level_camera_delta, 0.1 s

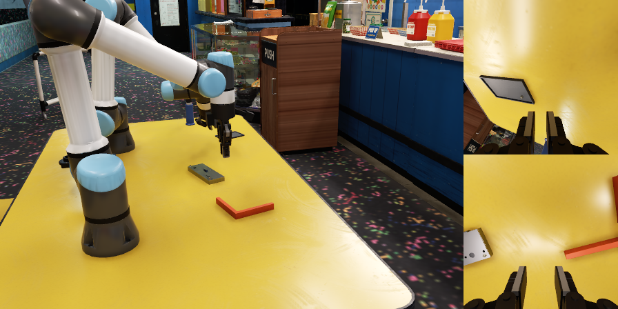R -37 456 1393, 1 100 0, 21 0 -98, 29. L -101 518 1912, 9 78 63, -89 34 -29, 11. Camera 618, -1 32 95, 100 3 0

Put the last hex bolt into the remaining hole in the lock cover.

R500500500 L511503532512508512500
